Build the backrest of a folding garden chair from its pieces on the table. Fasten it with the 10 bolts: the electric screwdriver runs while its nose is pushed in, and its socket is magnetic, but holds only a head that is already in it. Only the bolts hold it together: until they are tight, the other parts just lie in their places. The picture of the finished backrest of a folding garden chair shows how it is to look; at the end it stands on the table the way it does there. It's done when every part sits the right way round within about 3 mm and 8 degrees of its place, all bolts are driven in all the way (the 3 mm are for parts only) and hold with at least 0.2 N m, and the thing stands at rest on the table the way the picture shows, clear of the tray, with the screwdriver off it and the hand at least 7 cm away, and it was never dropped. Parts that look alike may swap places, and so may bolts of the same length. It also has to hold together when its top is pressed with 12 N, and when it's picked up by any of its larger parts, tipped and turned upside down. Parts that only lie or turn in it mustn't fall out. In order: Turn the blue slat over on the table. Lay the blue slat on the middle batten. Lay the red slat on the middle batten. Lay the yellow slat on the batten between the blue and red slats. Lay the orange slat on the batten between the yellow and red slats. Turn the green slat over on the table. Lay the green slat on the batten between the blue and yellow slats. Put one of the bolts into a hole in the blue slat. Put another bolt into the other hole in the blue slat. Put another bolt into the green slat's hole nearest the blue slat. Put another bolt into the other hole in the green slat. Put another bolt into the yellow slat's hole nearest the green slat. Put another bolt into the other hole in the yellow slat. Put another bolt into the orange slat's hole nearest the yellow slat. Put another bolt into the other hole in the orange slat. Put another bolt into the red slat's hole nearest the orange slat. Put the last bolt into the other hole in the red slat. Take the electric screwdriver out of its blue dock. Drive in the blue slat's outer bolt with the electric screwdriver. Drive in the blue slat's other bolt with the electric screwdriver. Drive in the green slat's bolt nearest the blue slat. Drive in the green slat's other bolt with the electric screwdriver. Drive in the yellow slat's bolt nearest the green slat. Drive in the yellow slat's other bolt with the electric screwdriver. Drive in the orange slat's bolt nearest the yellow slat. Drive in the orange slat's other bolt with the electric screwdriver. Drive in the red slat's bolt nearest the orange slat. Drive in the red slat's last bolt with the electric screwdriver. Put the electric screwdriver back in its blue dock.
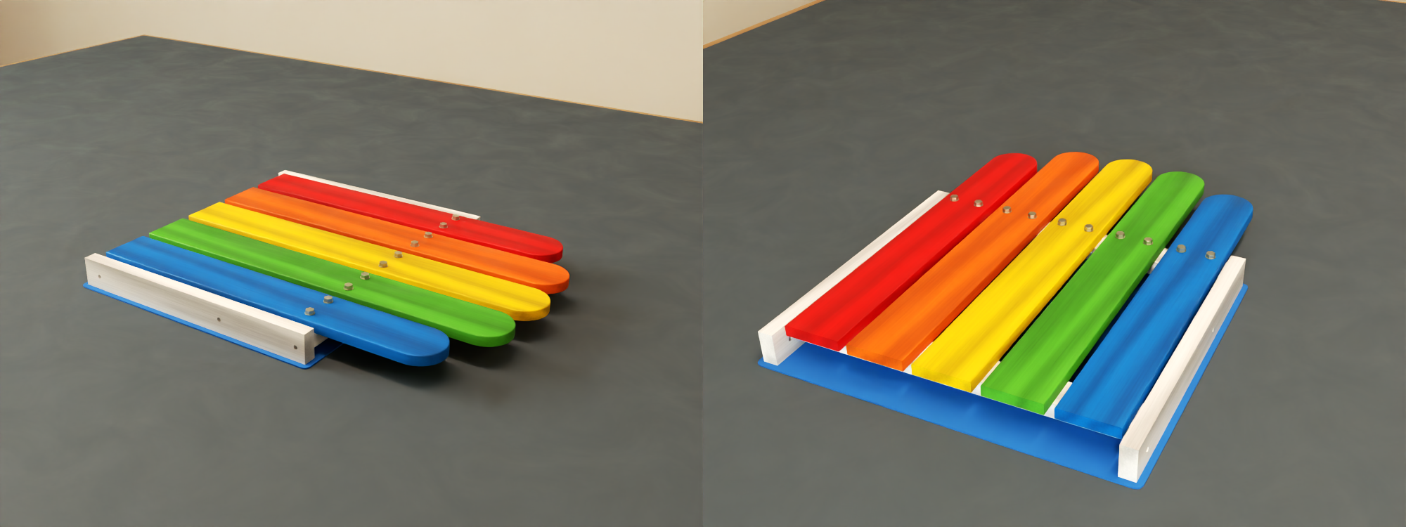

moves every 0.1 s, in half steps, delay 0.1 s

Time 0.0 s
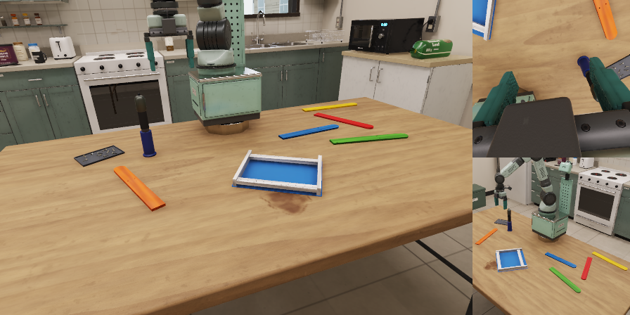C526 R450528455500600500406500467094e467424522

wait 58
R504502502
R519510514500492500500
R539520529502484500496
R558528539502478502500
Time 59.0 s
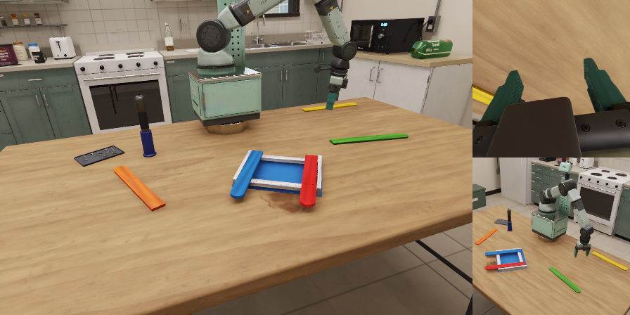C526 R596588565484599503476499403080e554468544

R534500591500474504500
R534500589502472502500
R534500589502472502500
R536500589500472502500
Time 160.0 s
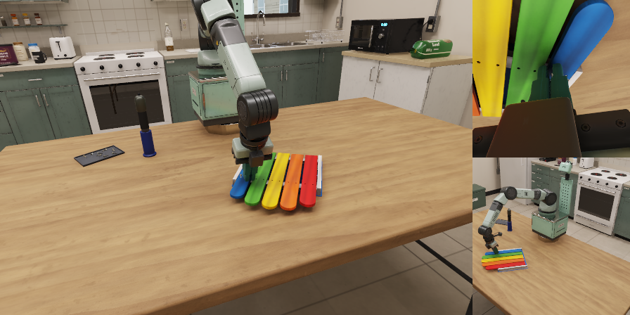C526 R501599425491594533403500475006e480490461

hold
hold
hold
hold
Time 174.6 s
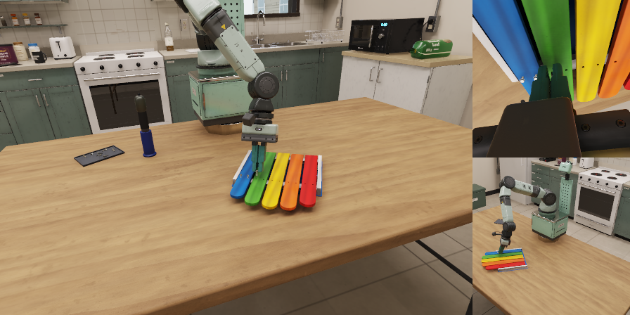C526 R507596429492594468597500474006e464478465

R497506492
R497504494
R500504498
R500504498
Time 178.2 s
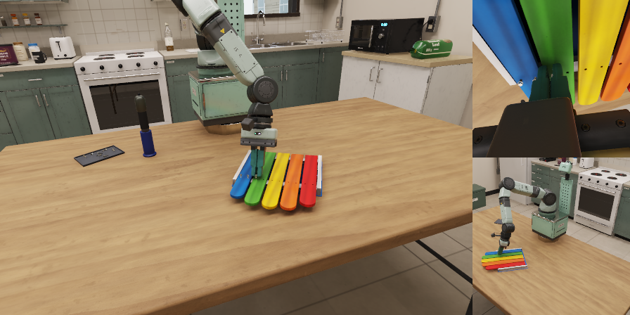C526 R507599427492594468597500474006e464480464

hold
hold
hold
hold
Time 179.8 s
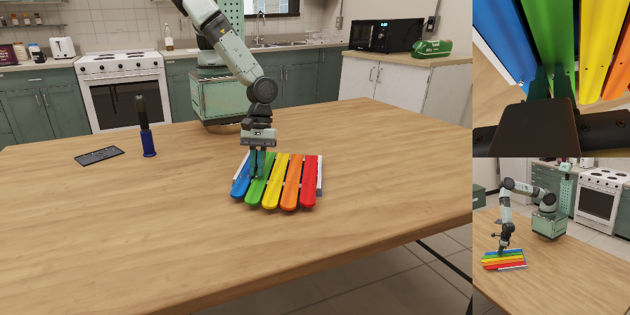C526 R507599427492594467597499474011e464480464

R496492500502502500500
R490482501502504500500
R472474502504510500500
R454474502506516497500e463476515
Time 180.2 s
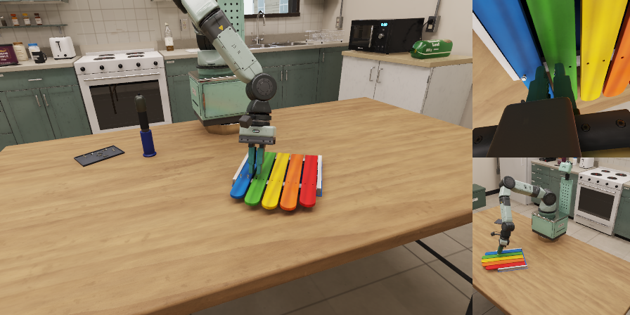C526 R504595427491595469595500470011e462476466

R434478504508524497500
R418486505512530495500
R410494506512532495500e435492520
R406498506512532495500
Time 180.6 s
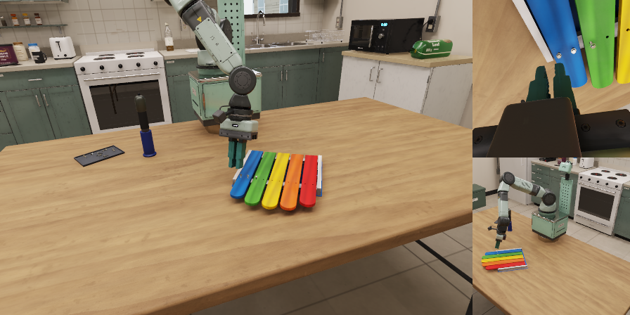C526 R484592429488597479586500448011e450472470

R409500510511532493500
R407500512511534491500
R407502516509534491500e428502530
R407502520509532491500
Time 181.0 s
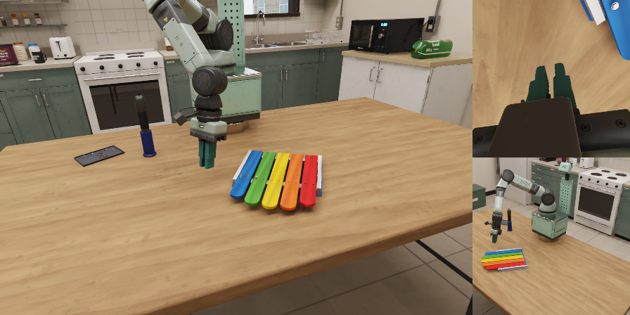C526 R466592431490599489572499431011e435472476

R408502522509532491500
R410500522509532491500
R408500524507532489500
R406500528507534489500e428512553
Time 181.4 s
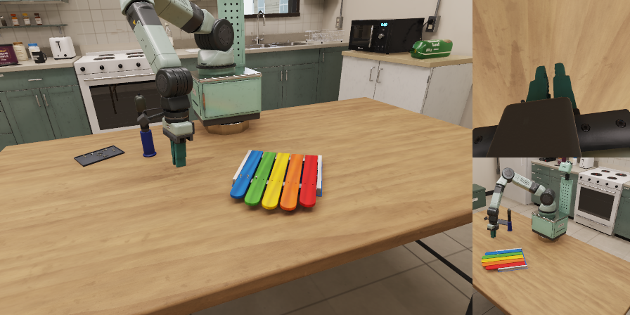C526 R446592436496600497553499415011e421473485

R408500528507534489500
R410502528505532488500
R408502530505532488500
R405500535505532488500
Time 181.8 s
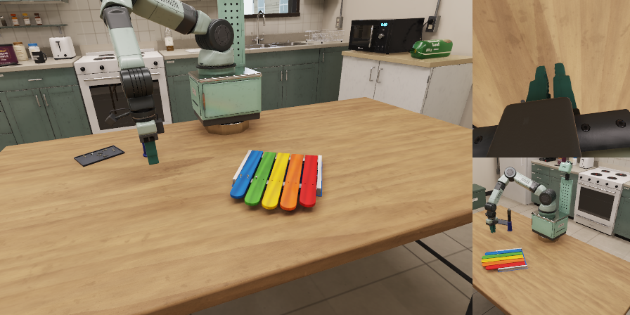C526 R425592442505600501529500404011e406476498

R407498534503532488500
R411496538501532490500
R413498540501532490500e456520566
R413502540501532488500
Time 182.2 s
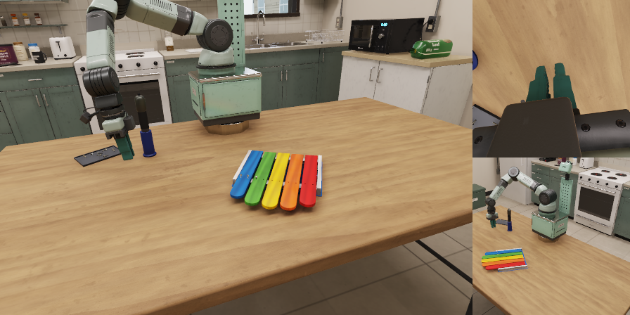C526 R402592452516599500501500400011e396480512

R412506544499532486500
R414504548499532488500
R414502550499534488500
R420498547497532488500
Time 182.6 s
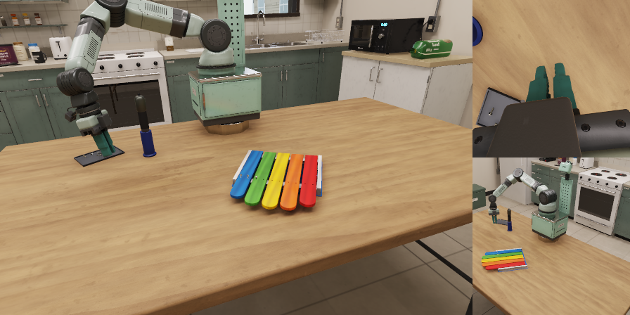C526 R386592461524597495479500402011e388486527

R424496549497532488500
R428498549497532488500
R426508553495532488500
R426518553495532488500
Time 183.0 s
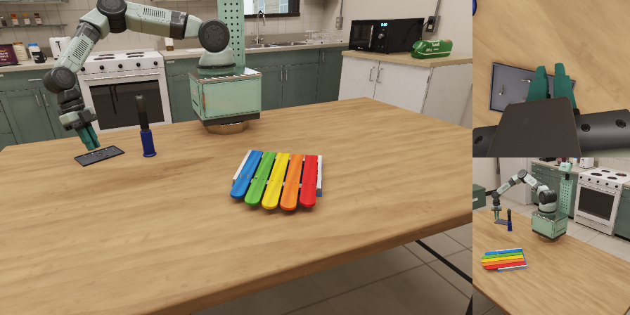C526 R369593472530594485456500410011e384492540

R438524544495526490500e488546545
R449526539495522494500
R466522527498516496500
R478516520498510498500
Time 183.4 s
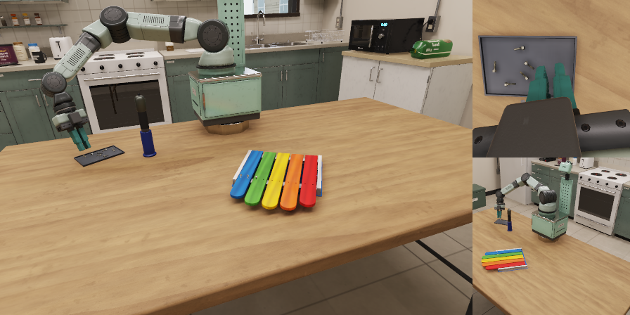C526 R357598480532592477441500419011e382500548

R489508509498504498500
hold
R502500500
hold
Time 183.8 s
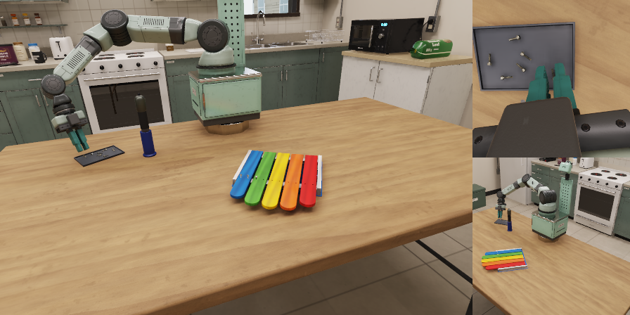C526 R356599482533591475440500420011e382502549

hold
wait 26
R498500500498500496500
R498502500493500491500
R498506502489500485500
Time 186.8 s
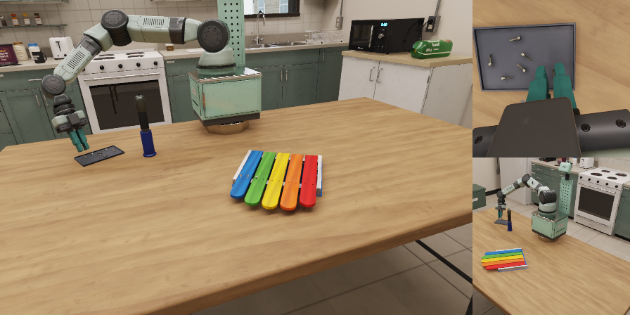C526 R356599482535590474440500420011e382504549

R498506502484500479500
R498504500482500474500
R498504498479500472500
R498506500480500474500
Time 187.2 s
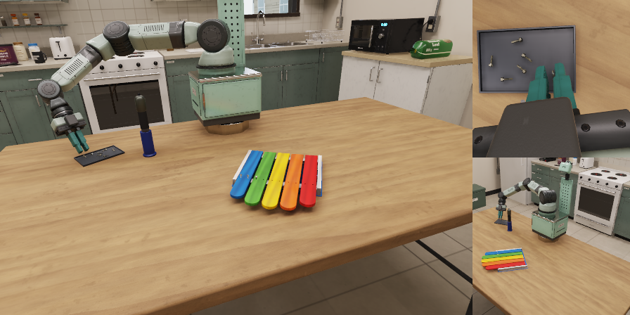C526 R355600482549579464440501420011e382517550

R498508500482498477500
R500510500486498481500
R500510500491500487500
R500508500493500493500
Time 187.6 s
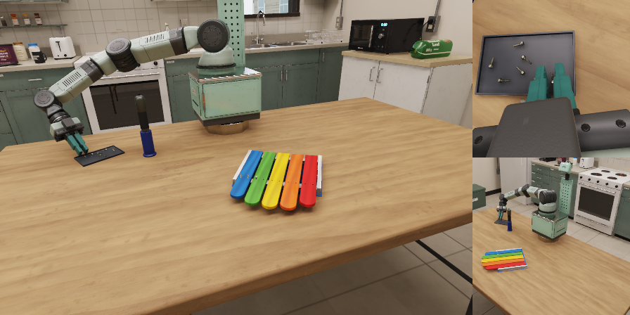C526 R355602482561565455441500420011e383529545

R502508500
R502508500
hold
R500502500
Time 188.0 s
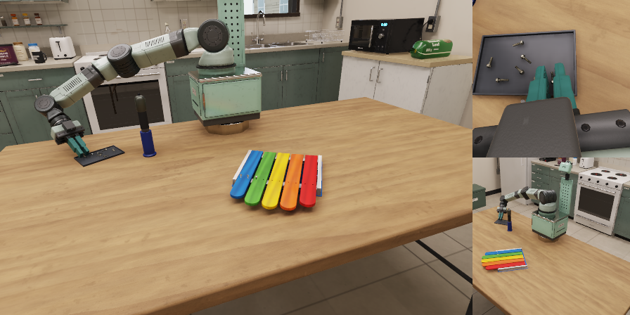C526 R355603482562563454441500420011e384531544

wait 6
R500502500500500500489
hold
hold
hold
R502500498
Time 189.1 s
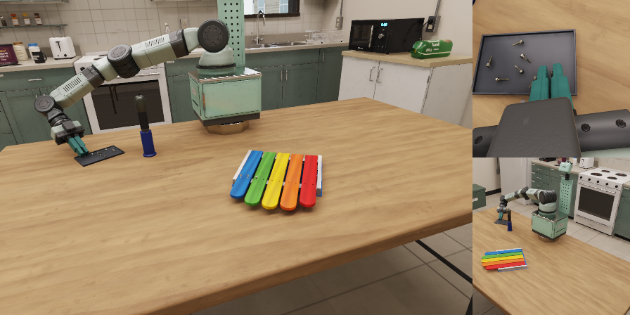C526 R355603482563563454441500420006e384531544

R504492496
R507480493502500502500
R515466485505502506500
R530460475507504507500
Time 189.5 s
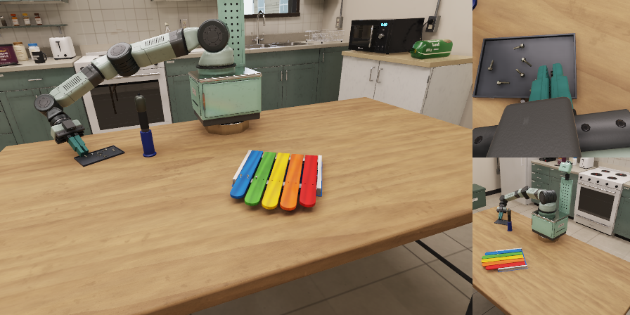C526 R357600481562564454440500420006e382525548

R549462462507504509500
R562470452509506513500e496430526
R571478446511506515500
R575484443511506515500
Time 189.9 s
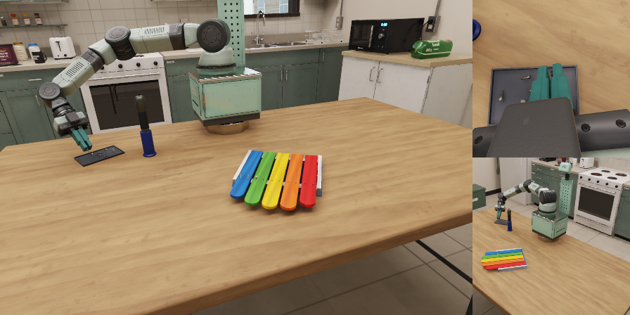C526 R368593472554572457437500422006e381510553

R581490443513506515500
R584496446513508515500
R582500451513508515500
R580502453513506515500
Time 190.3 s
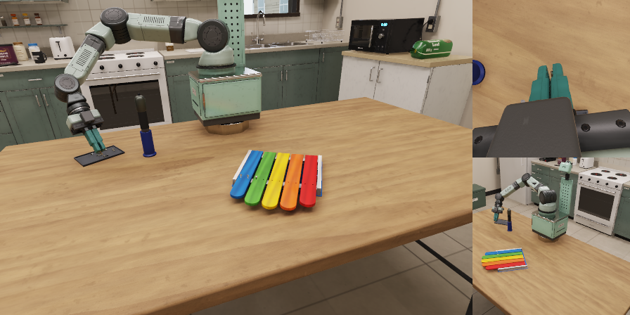C526 R386591459543582462433500426006e383494543

R582500453513506515500
R584496452513506515500
R588496450513506515500
R586500452515506515500
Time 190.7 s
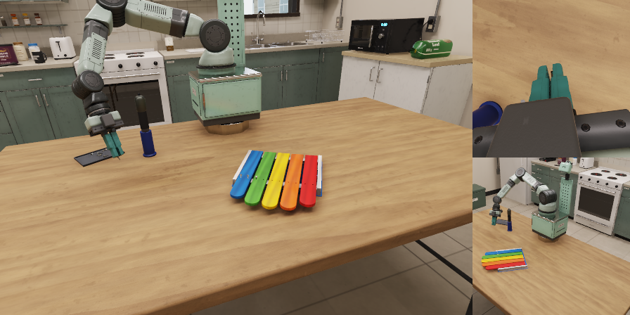C526 R405591449531590469429500429006e392479522

R586502456515506515500
R591500458513506515500
R591500460515506513500
R591500462515508513500
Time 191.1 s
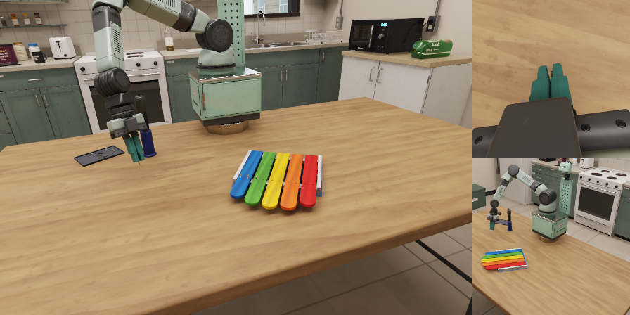C526 R425592439520595478426500432006e412468497

R587500466515508515500
R592500470515506515500
R594500472515506513500
R594500474515506513500
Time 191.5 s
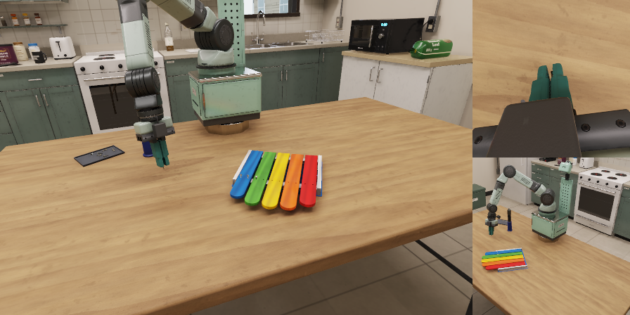C526 R445592432509599488423500437006e438464480

R598502475517506513500
R595504480517506513500
R595502482515506513500
R599498481515506513500e586522474
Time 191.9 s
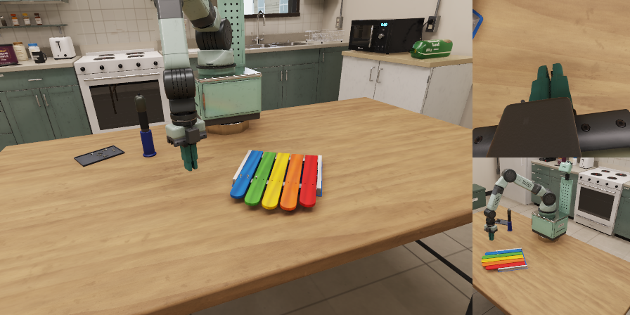C526 R466592427499600501420500441006e461466471

R597498481517506513500
R599500481517506511500
R595500484517506511500
R593500484517508511500
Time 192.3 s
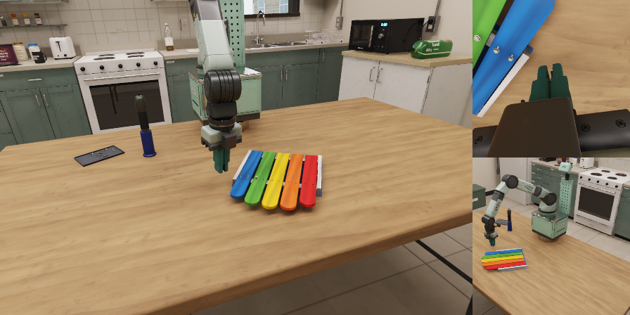C526 R487592423491599514417500445006e478474466

R589502488517508511500
R586504494517506511500
R572510496513504509500
R552514495508504505500
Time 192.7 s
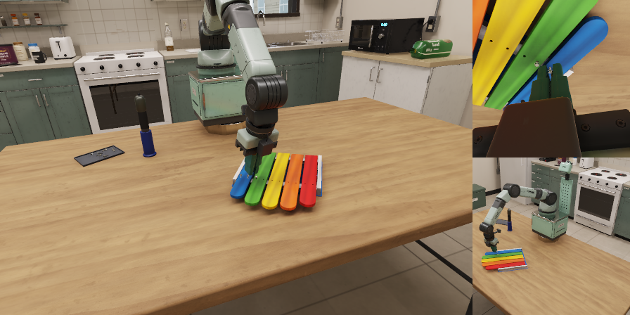C526 R506592421483595527414499449006e492487464

R532518497506502501500
R516518499
R504512500500500500500
R502506500
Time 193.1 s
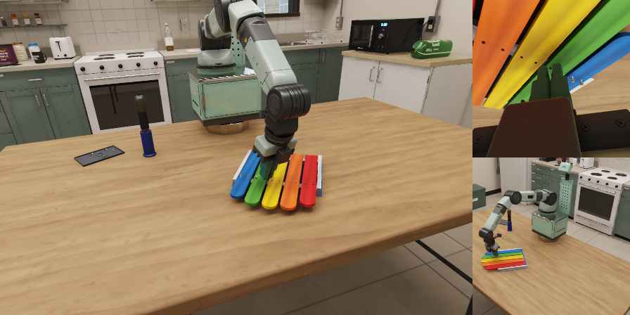C526 R512596420482594530413500450006e496493463

R500504500
hold
hold
hold
hold
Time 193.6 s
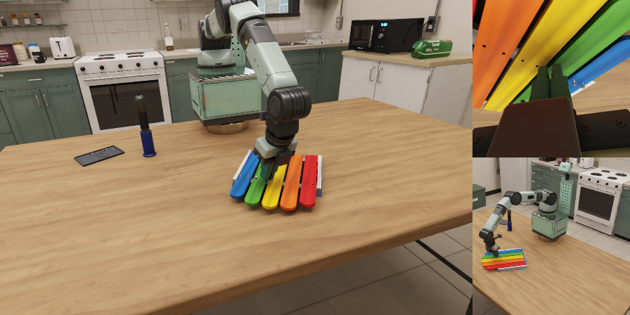C526 R512596420482594530413500450006e496493463

hold
R500500502
R498502504
R497504506
R497504506
R498504504
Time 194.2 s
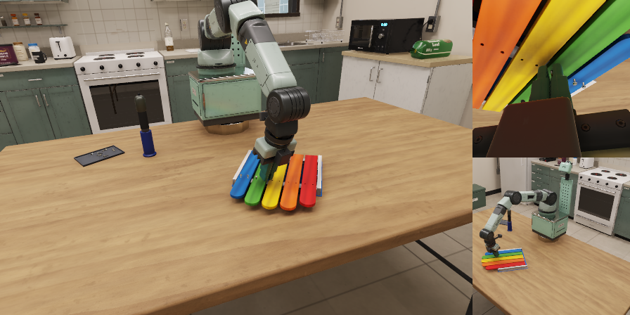C526 R512597422482594530413500450006e495493463

R498504502
hold
R500504500
hold
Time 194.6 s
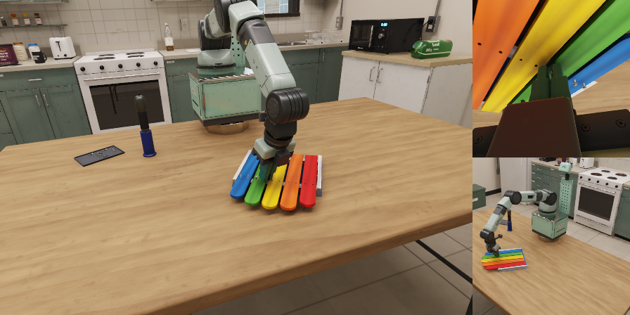C526 R512598422482594530413500450006e495493463

R500504500
R502506500
R502508500
R500500500500500500500
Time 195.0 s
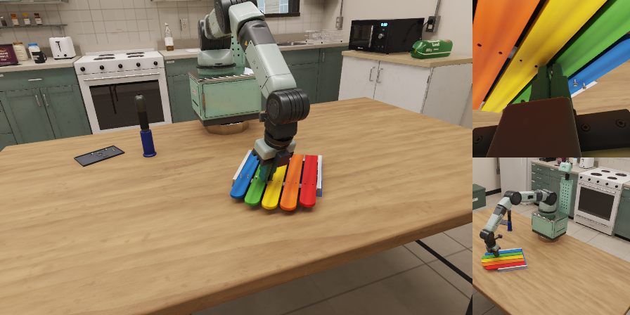C526 R512598422482593531413500450006e496493463

hold
hold
hold
hold
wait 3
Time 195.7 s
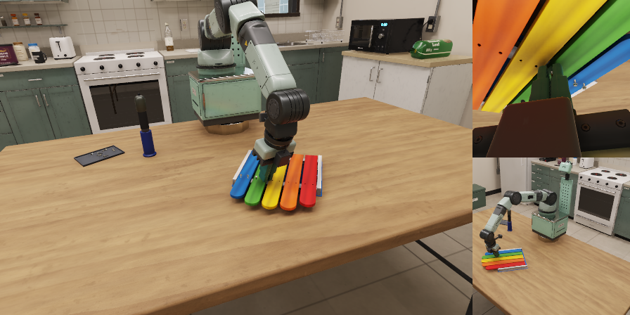C526 R512598422482593531413500450006e496493463

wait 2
R502502502
R502504502
hold
R500504500
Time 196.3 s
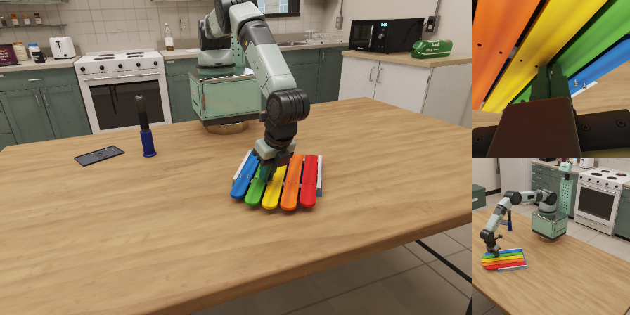C526 R512598422482593531413499450006e496494463

hold
R500502500
R500502500
hold
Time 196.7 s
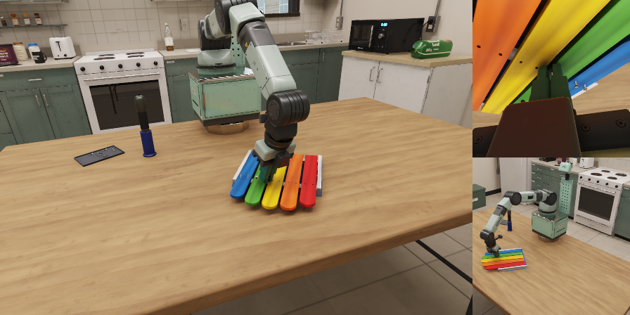C526 R512599422482593531413500450006e496494463

hold
hold
hold
hold
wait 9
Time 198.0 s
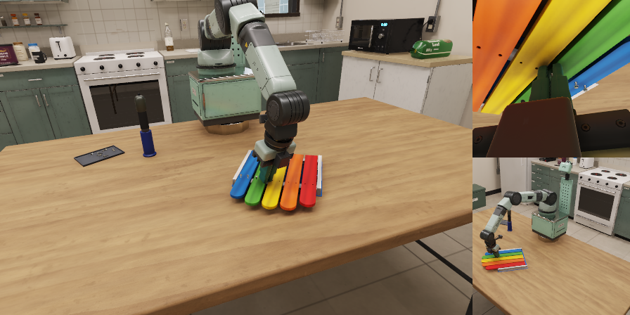C526 R512599422482593531413500450006e496494463

hold
hold
hold
hold
hold
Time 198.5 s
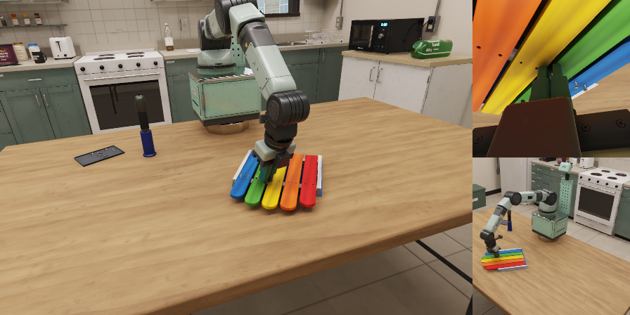C526 R512599422482593531413500450006e496494463

hold
hold
hold
hold
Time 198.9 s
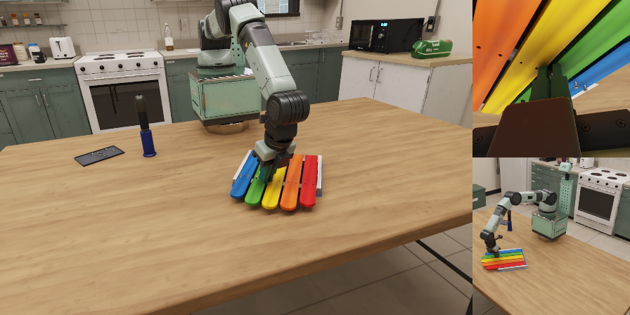C526 R512599422482593531413500450006e496494463

hold
hold
hold
hold
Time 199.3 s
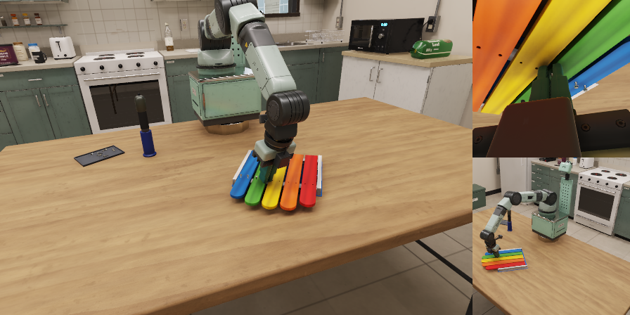C526 R512599422482593531413500450006e496494463

hold
hold
hold
hold
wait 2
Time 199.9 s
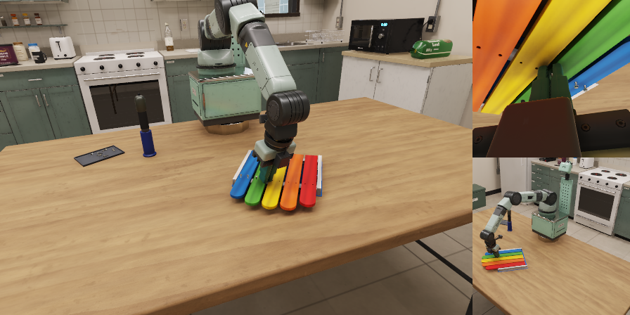C526 R512599422482593531413500450006e496494463

hold
hold
hold
hold
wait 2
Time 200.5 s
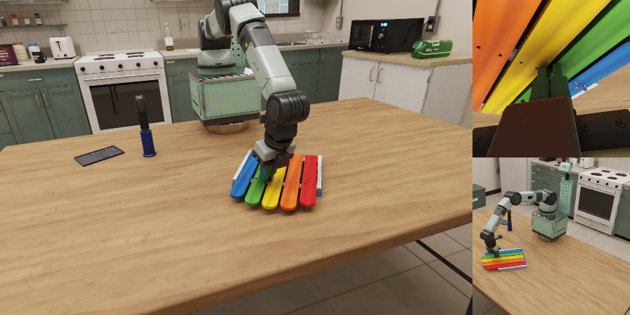C526 R512599422482593531413500450006e496494463

R500500500500500500514
R500500500500500500505
hold
hold
hold
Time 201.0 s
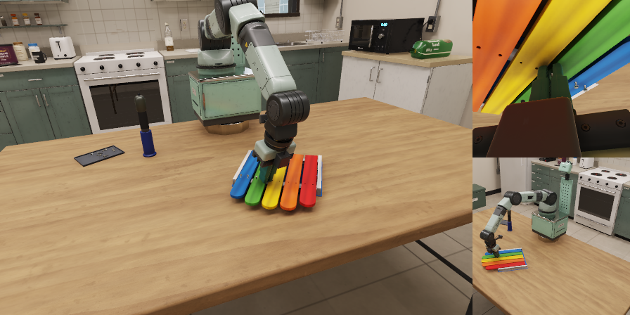C526 R512599422482593531413500450006e496494463

hold
hold
hold
R498496498
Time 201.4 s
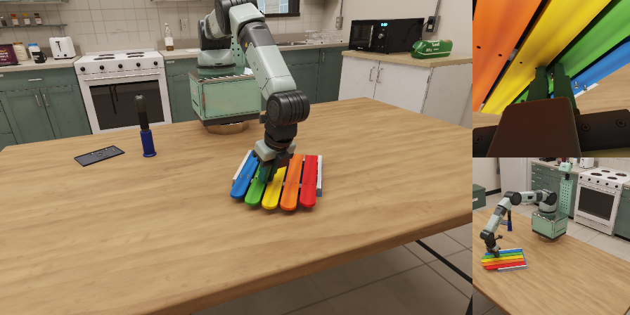C526 R512599422482593531413500450011e496494463

R494484499
R481476494498500498500
R463476485496500498500
R444478479494498497500
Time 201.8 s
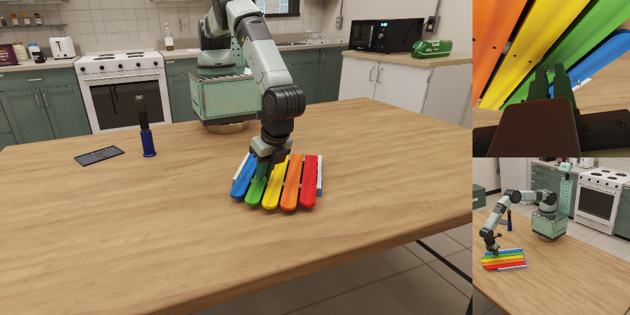C526 R507595420483594529413499450011e493490463

R423484475493498495500
R409490474492498495500
R401494473492498495500
R403496474492498495500
